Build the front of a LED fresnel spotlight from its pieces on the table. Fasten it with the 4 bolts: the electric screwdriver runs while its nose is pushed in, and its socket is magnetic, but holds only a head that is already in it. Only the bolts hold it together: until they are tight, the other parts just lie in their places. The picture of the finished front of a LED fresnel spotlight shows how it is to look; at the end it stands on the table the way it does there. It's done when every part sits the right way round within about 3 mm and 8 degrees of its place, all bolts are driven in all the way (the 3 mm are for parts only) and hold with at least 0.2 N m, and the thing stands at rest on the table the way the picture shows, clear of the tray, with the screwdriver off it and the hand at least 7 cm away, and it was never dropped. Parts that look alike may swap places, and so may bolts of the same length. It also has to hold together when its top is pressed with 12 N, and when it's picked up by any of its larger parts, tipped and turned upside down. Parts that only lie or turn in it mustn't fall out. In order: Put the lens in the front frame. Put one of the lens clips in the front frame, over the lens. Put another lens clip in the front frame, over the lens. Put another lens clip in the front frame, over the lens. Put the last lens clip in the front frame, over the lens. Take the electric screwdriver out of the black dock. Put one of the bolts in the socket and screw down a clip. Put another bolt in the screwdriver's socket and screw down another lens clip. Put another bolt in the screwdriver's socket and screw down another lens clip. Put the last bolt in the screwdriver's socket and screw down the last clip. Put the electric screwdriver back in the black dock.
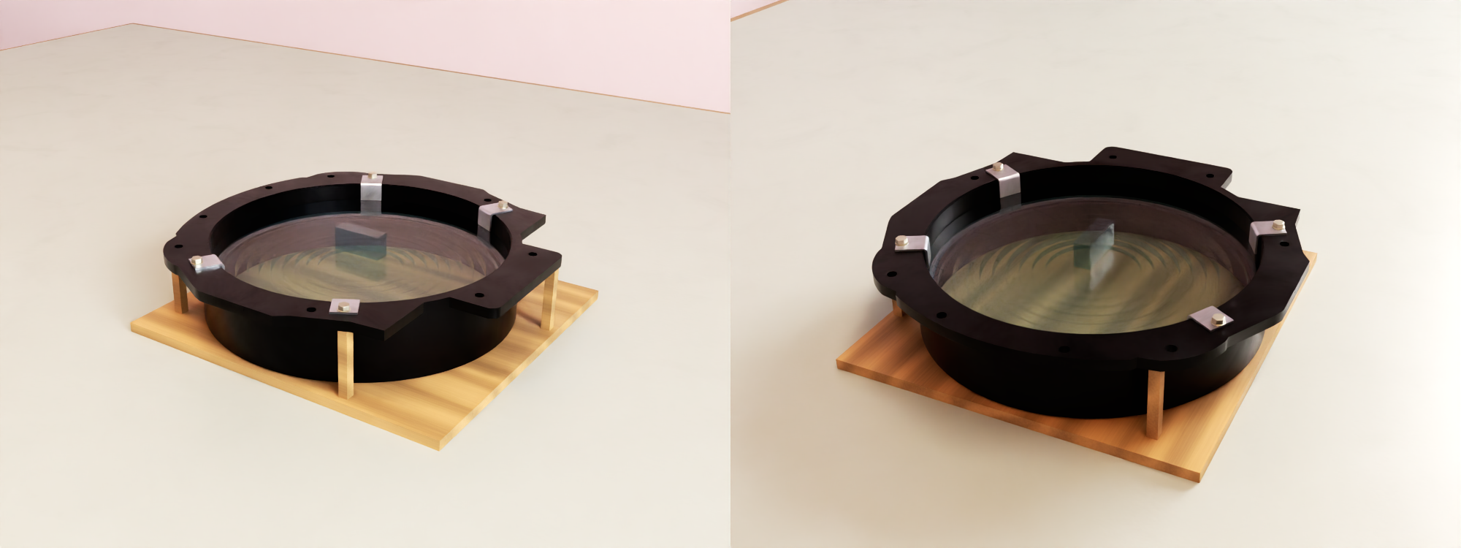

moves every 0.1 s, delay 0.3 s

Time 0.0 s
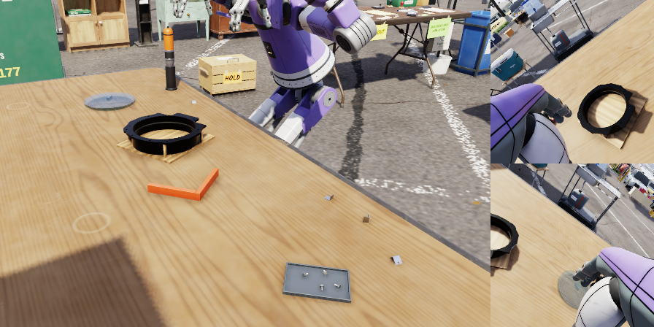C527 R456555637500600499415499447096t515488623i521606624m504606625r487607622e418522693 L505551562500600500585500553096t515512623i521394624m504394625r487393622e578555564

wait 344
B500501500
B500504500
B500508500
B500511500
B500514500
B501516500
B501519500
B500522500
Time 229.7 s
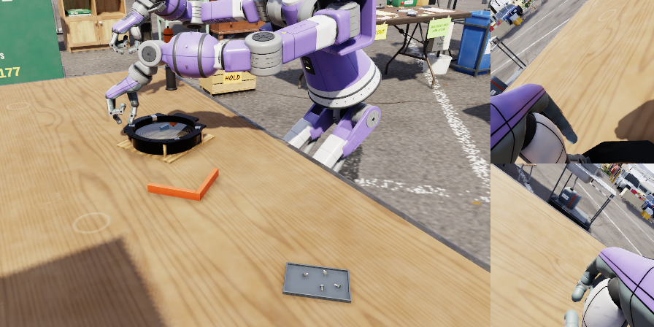C527 R402585608495600498413495450005t518533606i518562608m507543574r490540566e449563689 L415615539500600500600500500007t515469624i515438625m507457574r490460566e513563526

L504490490e505492493
L503496495
hold
hold
hold
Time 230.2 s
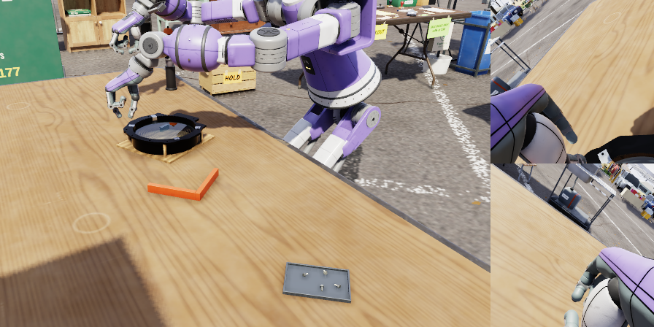C527 R402585609495600498413495450005t518533606i518562608m507543574r490540566e449564689 L418608534500600500600500500007t515469624i515438625m507457574r490460566e516559523

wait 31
B499501500
B496506500
B492514500
B487521500
B483528500
B480532499
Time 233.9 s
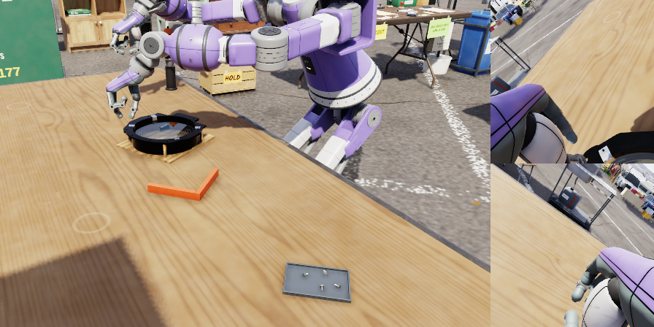C527 R404585608496600498413495450005t518533606i518562608m507543574r490540566e452563688 L420608533500600499600500500007t515469624i515438625m507457574r490460566e518559521

B479534499
B480533500
B482529500
B485524500
B489517500
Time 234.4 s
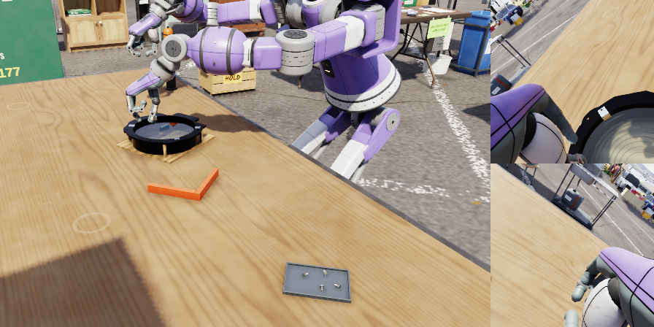C527 R421585599495600498413495450005t518533606i518562608m507543574r490540566e468563679 L437608524500600500600500500007t515469624i515438625m507457574r490460566e535559513

B494509500
hold
hold
hold
hold
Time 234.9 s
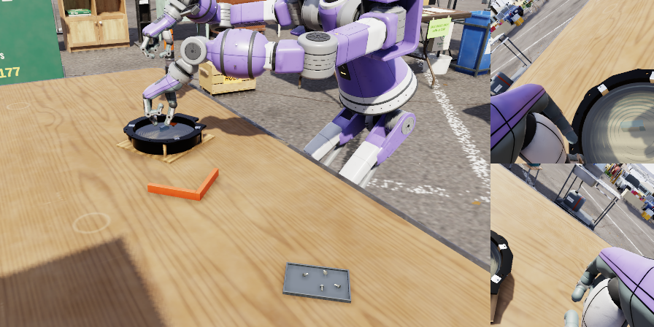C527 R430585595495600498413495450005t518533606i518562608m507543574r490540566e477563675 L446608520500600500600500500007t515469624i515438625m507457574r490460566e544559509

hold
hold
hold
hold
hold
hold
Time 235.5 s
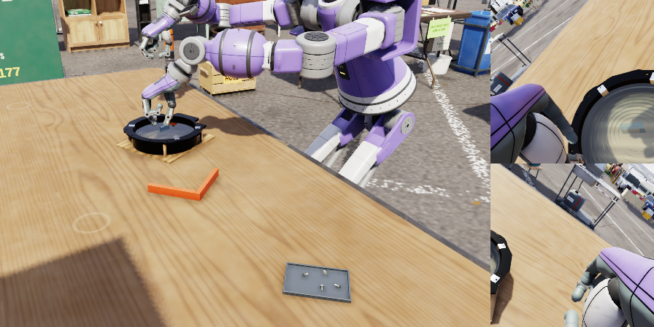C527 R429585595495600498413495450005t518533606i518562608m507543574r490540566e477563676 L445608521500600500600500500007t515469624i515438625m507457574r490460566e543559509

hold
Rt500499502i500501503m500500502
Rt500491510i499511512m499501514r500499506
Rt501477517i500528517m498514535r500500526
Rt498463514i502537511m498545545r498526550
Rt500468506i504529502m499553533r496563547
Rt498479499m500542513r497564525
Rt498491498i502505499m500523501r500534504
Rt498496499m500512500r501513498
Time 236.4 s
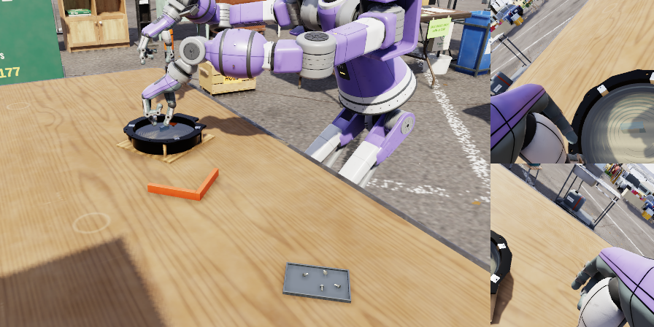C527 R429585595495600498413495450067t517502625i518597626m504571620r488552609e477563675 L445608521500600500600500500007t515469624i515438625m507457574r490460566e543559509

Rm500506500
hold
hold
hold
R501501503501499500500
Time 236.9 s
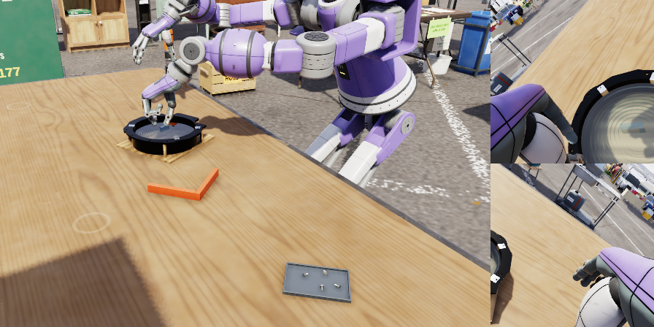C527 R429585595495600498413495450096t515488623i521606624m504606625r487606622e477563675 L445608521500600500600500500007t515469624i515438625m507457574r490460566e543559509

R504502507503496501500
R508503516506492503500
R512505526510487505500
R516508536513482507500
R520510542514478509500
R521511546515476511500
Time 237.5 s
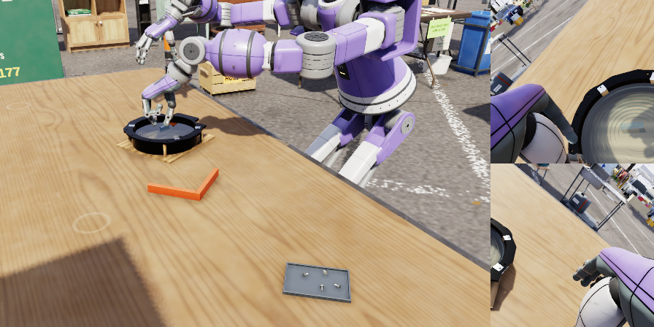C527 R432586602491599506420496441096t515488623i521606624m504606625r487606622e479562682 L445608521500600500600500500007t515469624i515438625m507457574r490460566e543559509

R520511548515476513500
R517511547513476514500
R516511549512476515500
R514511548510476516500
R511511547509476517500e556456523
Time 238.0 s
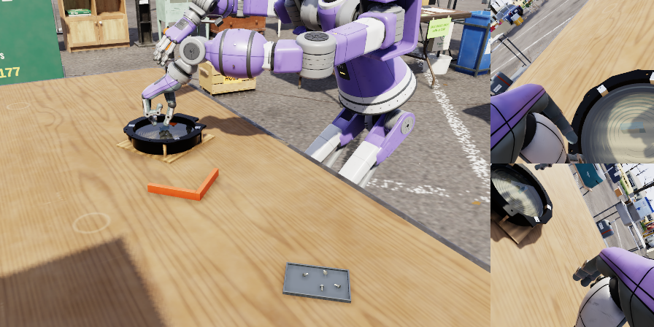C527 R440591624466592521448500415096t515488623i521606624m504606625r487606622e492555701 L445608521500600500600500500007t515469624i515438625m507457574r490460566e543559509

R508511544507476517500t500511501i500490501m500494500r500495500
R505510540505476518500t500516501i500484501m500488500r500489500
R503511537503476519500t500515501i500486501m500488500r500489500
R500510534502476520500t500506500i500495500m500488500r500489500
R498510534500476520500t500504500i500496500m500495500r500496500
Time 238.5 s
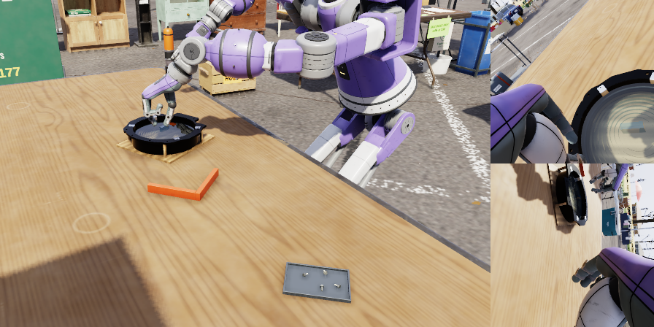C527 R444597650429570509493506400085t515498624i521595625m504600625r487601622e524528718 L445608521500600500600500500007t515469624i515438625m507457574r490460566e543559509

R497510535498476520500m500495500r500496500
R497511535497476519500t500506500i500497500m500499500r500496500
R495512534495476519500t500501500i500499500m500498500
R494512533494476517500
R492511530493479515500i500501500
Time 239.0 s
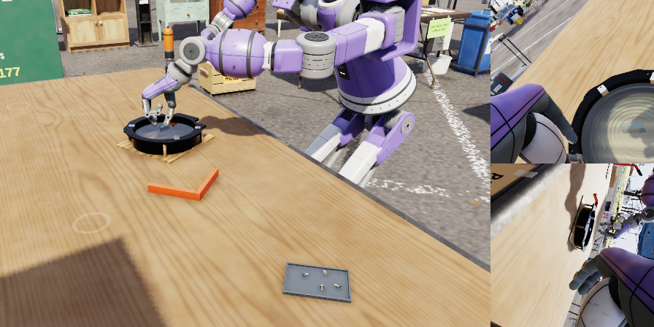C527 R443600665413544477529508405067t515506624i521587625m504589625r488591622e525521715 L445608521500600500600500500007t515469624i515438625m507457574r490460566e543559509

R493508523494484512500
R495505515495489509500
R497501507497494505500
hold
hold
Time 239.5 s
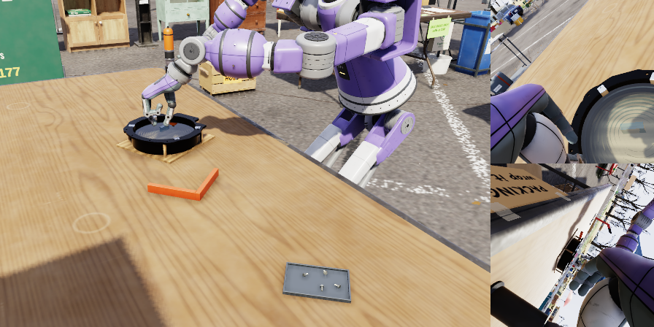C527 R440605679420517443559511420066t515507624i521587625m504588625r488588622e514537715 L445608521500600500600500500007t515469624i515438625m507457574r490460566e543559509

hold
hold
hold
hold
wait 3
R496501498
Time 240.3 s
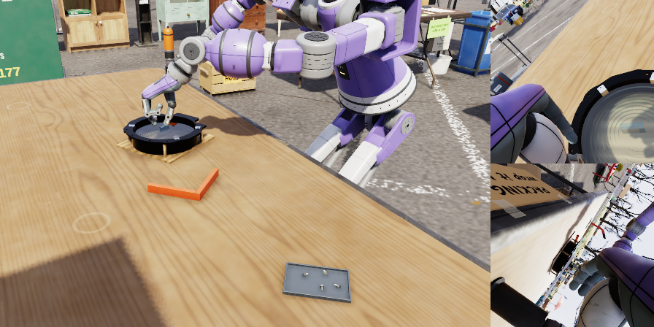C527 R440605680421514440562511422066t515507624i521587625m504588625r488588622e511541715 L445608521500600500600500500007t515469624i515438625m507457574r490460566e543559509

R490501495
R480501490
R471501486
R468500483
R471500483
R473500482
R475500483
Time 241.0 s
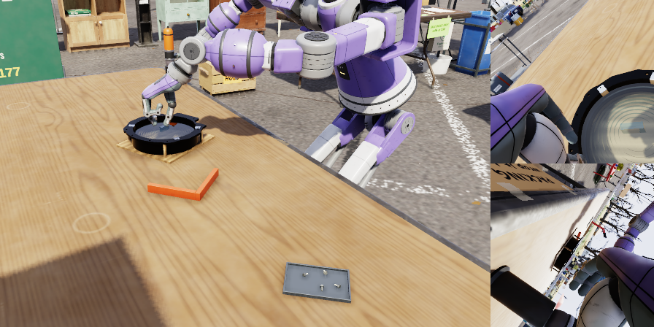C527 R432605676422514440562511422066t515507624i521587625m504588625r488588622e508545713 L445608521500600500600500500007t515469624i515438625m507457574r490460566e543559509

R479500485
R484500489
R490500494
hold
R500500500
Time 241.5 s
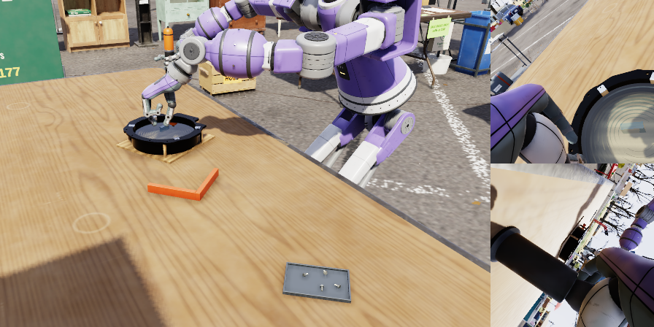C527 R419605667422514440562511422066t515507624i521587625m504588625r488588622e502554709 L445608521500600500600500500007t515469624i515438625m507457574r490460566e543559509

hold
hold
hold
R499500499
R498500498
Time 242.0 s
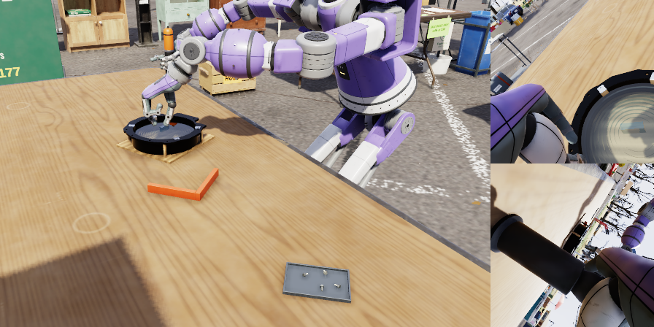C527 R416605665421514440562511422066t515507624i521587625m504588625r488588622e500555708 L445608521500600500600500500007t515469624i515438625m507457574r490460566e543559509

R497500497
R497501497
R496501496
R496500497
R496500497
R496500497
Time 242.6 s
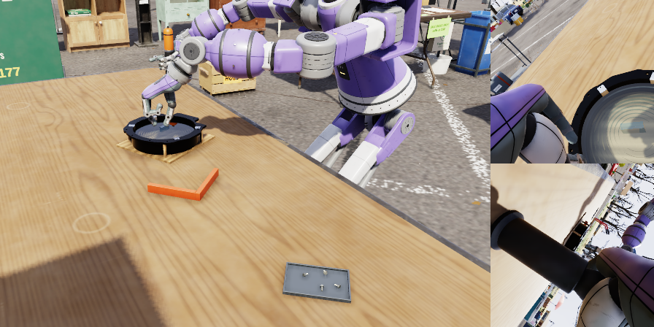C527 R415605664421514440562511422066t515507624i521587625m504588625r488588622e500556707 L445608521500600500600500500007t515469624i515438625m507457574r490460566e543559509

R496500497
R495500497
R500500501
hold
hold
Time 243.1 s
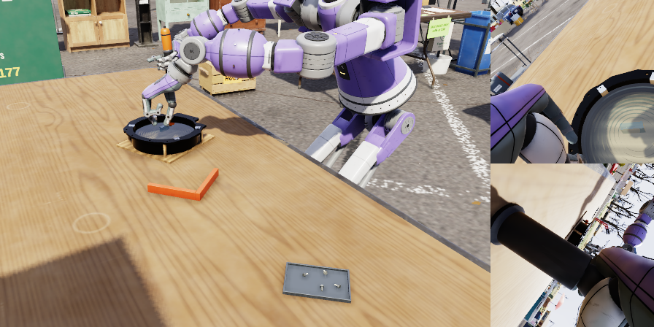C527 R414605663421514440562511422066t515507624i521587625m504588625r488588622e499557707 L445608521500600500600500500007t515469624i515438625m507457574r490460566e543559509

hold
hold
hold
Ri500499500
Rt503506500i500486498m500495499
Rt509519499i500462483m500475490r500484496
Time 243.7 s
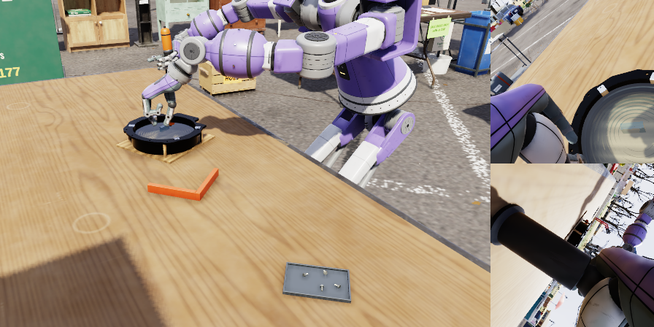C527 R414605663421514440561511422066t515507624i521587625m504588625r488588622e499557707 L445608521500600500600500500007t515469624i515438625m507457574r490460566e543559509

Rt514537492i500455455m501457468r501458478
Rt513546483i500473447m501461448r502453454
Rt509534484i500496462m501480456r504471446
Rt505519488i500501485r501491466
Rt502508492i500502489r500500486
Rt503509492i500503489m500501489r500501487
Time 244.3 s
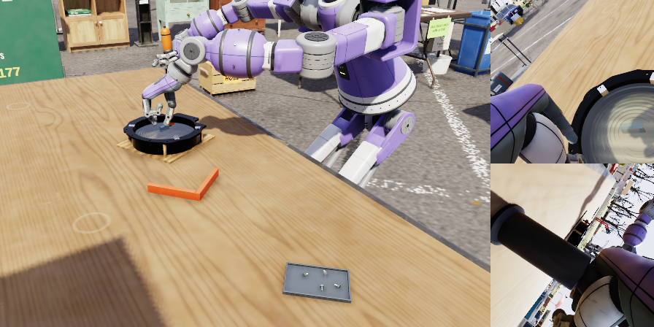C527 R414605663421514440561511422000t530550614i521539578m505541581r490540586e499557707 L445608521500600500600500500007t515469624i515438625m507457574r490460566e543559509

Rt501510492i500504488m500501488r500501486
Ri500505487m500502487r500502484
Ri500506486m500503486r500503483
Rt499506496i500507486m500503485r500504482
Rt499507496i500508485m500504484r500505481
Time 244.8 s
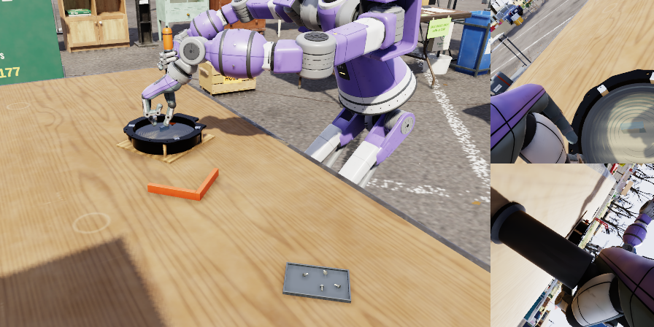C527 R413605663421514440562511422000t535562603i520537574m505538576r490535573e499557706 L445608521500600500600500500007t515469624i515438625m507457574r490460566e543559509

Rm500505483r500506480
Ri500507484m500506482
Rt498507496r500506479
Rm500506482
Rm500505481r499506478
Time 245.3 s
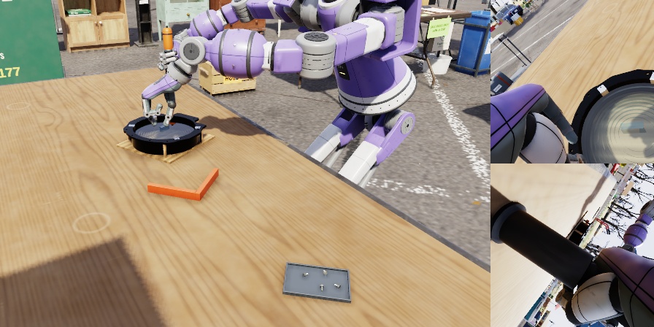C527 R413605663421514440562512422000t535564602i520537573m505537574r490534572e499557707 L445608521500600500600500500007t515469624i515438625m507457574r490460566e543559509

Ri500507484
hold
Rt498508495i499507483r500506477
Rm501506481
Rm501505480r500506476
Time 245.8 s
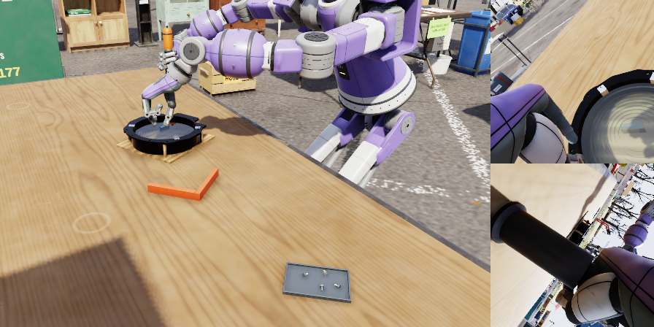C527 R413605663421514440561512422000t535564602i520537573m505536574r490533571e499557707 L445608521500600500600500500007t515469624i515438625m507457574r490460566e543559509

hold
Rt498508495i500507482
Rm500506479
Rr500508477
Ri499507482m500506479
